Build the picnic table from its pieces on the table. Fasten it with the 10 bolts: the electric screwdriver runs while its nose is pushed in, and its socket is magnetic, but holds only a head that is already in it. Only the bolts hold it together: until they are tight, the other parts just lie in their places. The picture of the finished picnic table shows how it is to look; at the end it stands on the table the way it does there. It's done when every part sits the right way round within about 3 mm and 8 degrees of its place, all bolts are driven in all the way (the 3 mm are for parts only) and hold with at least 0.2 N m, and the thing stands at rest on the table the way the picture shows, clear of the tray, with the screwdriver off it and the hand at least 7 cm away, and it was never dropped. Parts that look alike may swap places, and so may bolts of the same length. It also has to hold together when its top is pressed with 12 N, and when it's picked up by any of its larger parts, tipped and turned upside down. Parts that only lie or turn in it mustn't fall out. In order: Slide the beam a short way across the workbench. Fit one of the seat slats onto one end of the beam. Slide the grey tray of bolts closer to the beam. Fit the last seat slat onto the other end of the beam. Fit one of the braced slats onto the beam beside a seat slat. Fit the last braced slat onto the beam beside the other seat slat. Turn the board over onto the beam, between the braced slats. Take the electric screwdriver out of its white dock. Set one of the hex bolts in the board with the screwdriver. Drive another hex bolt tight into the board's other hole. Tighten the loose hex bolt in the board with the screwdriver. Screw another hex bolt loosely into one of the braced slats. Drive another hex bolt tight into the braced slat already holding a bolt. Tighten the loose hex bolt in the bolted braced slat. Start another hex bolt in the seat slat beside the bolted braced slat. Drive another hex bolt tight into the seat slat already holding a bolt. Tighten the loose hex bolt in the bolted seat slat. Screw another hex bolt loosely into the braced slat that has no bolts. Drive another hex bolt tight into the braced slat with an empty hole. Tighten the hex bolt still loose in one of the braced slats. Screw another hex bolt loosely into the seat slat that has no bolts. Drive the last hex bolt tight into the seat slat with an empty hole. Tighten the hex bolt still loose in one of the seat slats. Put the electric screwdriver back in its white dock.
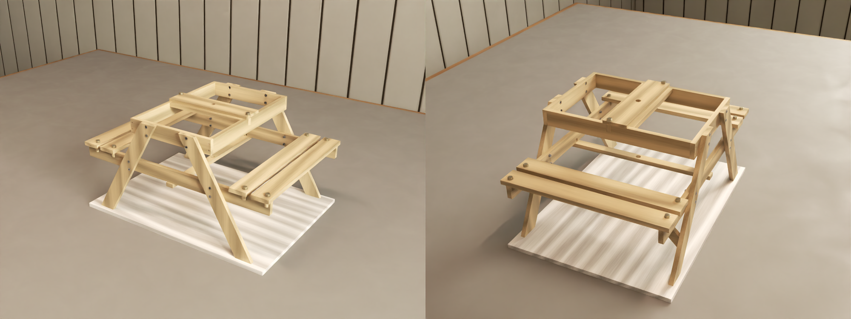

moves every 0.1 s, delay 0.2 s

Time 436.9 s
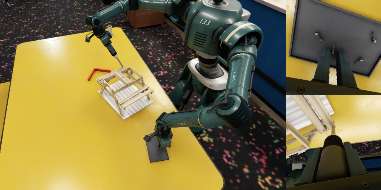C545 R450657508536592514455504589035e483602554 L521720376501600499475501597012e569615347

R485488482491481504500 L491500498
R483491479489476505500 L492501498
R483492478489474506500 L493501498
R483494478490474506500e496495487 L495501498
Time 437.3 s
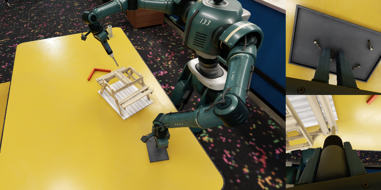C545 R443652501528595511433511574035e481600548 L518720375501600500475501597012e567615348

R482495478491474506500
R482495478492473506500
R483494478493473507500
R484493478494473508500
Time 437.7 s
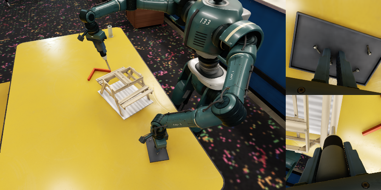C545 R436650491516598506409513540035e479599542 L516720375501600500475501597012e566615349

R485493478494474507500
R486495481496477506500
R488498484497480506500e499496491
R492503489498486505500
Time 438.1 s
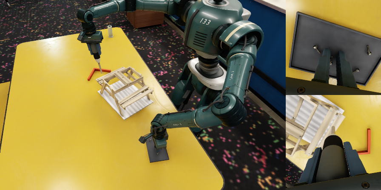C545 R430648482506600502400506506035e479598538 L516720375501600499475501597012e566615349

R496508495499493502500
R499508498
hold
R500499500
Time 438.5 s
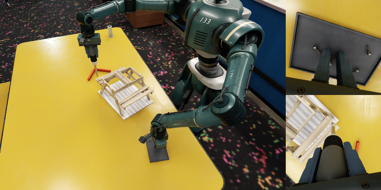C545 R427650478500600500401500488035e478598534 L516720375501600499475501597012e565615349

hold
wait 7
R500500500
R499506502 L502501500
R499511503 L502502500500500500488
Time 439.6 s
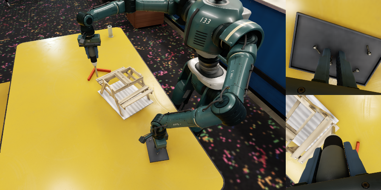C545 R427651478500600500401500488035e478599534 L516720375501600499475501597012e565615349

R499510503
R500507501
R500505500
R500503500500496501500
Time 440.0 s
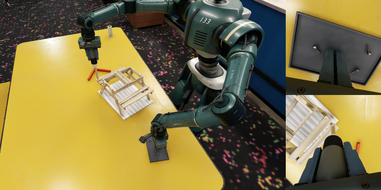C545 R427655480500600500401500488035e478601535 L516720375501600499475501597002e566615349

R500502500500486501500
R500502500500476500500 L501498500
R500502500500468500500 L501488501500499500500
R500502500500464500500e500499499 L499475502502496500500
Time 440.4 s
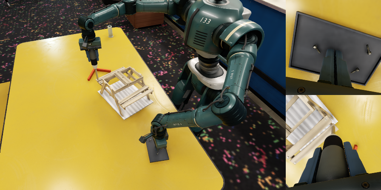C545 R427656479500600500405500469035e478602535 L517719375501600499475501597001e566615349

R500502500500463500500 L496462503505490498500e512483492
R501502499500465500500e500499500 L494455504508484497500
R502502500500468500500 L496452505511480496500
R501501501500477500500 L496447506512478495500
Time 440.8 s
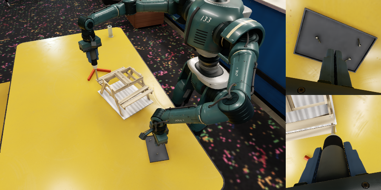C545 R427656479500600500434499425035e478602535 L516705376502600506462495592001e571608346

R500502502500500500500 L498448506512477493500
R499502502501521499500 L497448506511478493500
R498502502501532499500 L496449505511478492500
R498502500501536500500e499499498 L495449505511478491500e506484498
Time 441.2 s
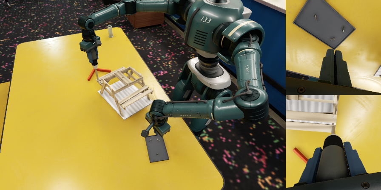C545 R427656479500600499438499422035e478602535 L514682378505597525433485573001e578601343

R499502499500538500500 L495448505511478489500
R501501498500537500500 L495448506511479488500
R502501498500534500500 L495448505511480488500
R503502500500527500500 L495452505510481488500
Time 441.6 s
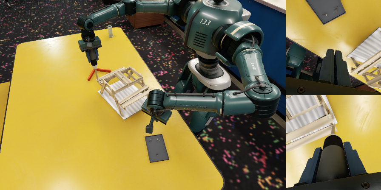C545 R426656479500600500409500458035e478602535 L512662380507591540413486548001e580597342

R502502501500515500500 L495458504508484489500e498488501
R500502502 L496467504506488491500
L497478502504492494500
R500502501 L499487501503495496500
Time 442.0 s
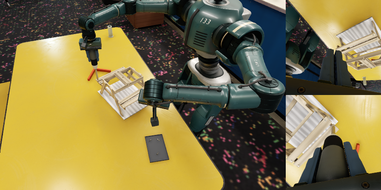C545 R427656479499600500401499487035e478602535 L510642382509584554403496522001e580592343

hold
hold
hold
hold
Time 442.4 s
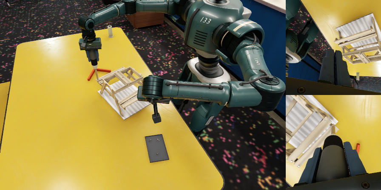C545 R427656479499600500401499488035e478601536 L510637383510581558401500516001e579590343

hold
hold
R500501501500499499500
R500502501500489499500
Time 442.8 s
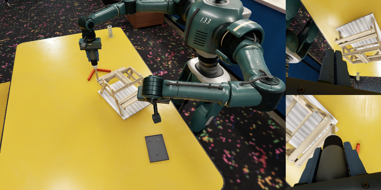C545 R427656479499600500401499488035e478601536 L510637383510581558401500516001e579590343

R500502500501478500500
R499502500501470500500
R498502500500465500500
R499502499500463500500
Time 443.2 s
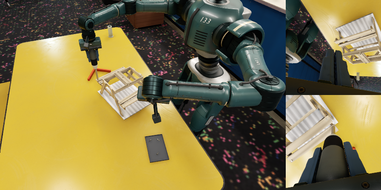C545 R427656479500600500406500466035e478602535 L510637383510581558401500516001e579590343

R501502499501463501500
R502502500500466501500e500498502
R502502502500474500500
R501502503500495500500
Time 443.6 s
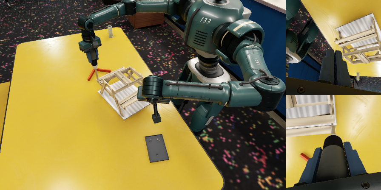C545 R427656478500600500442499419035e478602535 L510637383510581558401500516001e579590343

R499502503501517499500
R498501502501530499500
R498502500501536500500
R498502498500538500500e499499498
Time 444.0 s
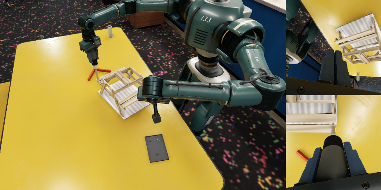C545 R427656479500600500435500424035e478602536 L510637383510581558401500516001e579589343

R499501497500538501500 Le500502501
R501500498500534501500
R502501499500528501500
R501502501499517501500
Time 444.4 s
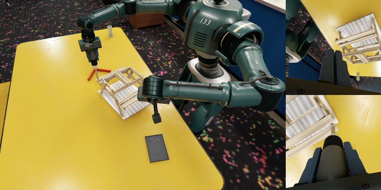C545 R427656479500600501405501468035e478602534 L510637383509581558401500516001e579590343

R499501501499507500500
hold
hold
hold
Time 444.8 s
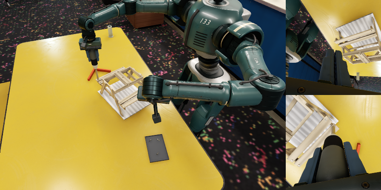C545 R427656480500600500401500488035e478602535 L510637383510581558401500516001e579590343

hold
hold
hold
R499503500
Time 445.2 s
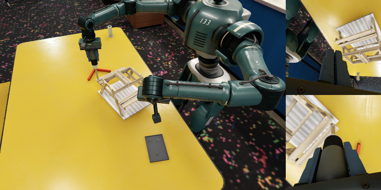C545 R427656480500600500401500488035e478602535 L510637383510581558401500516001e579590343

R499505500
hold
R500504499 L499500500
hold
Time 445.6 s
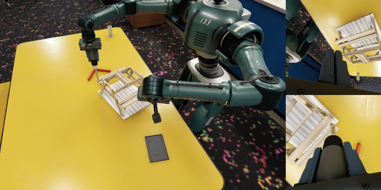C545 R427657480500600500401500488035e478602535 L510637383510581558401500516001e579590343

R501502499
hold
R500502500
hold
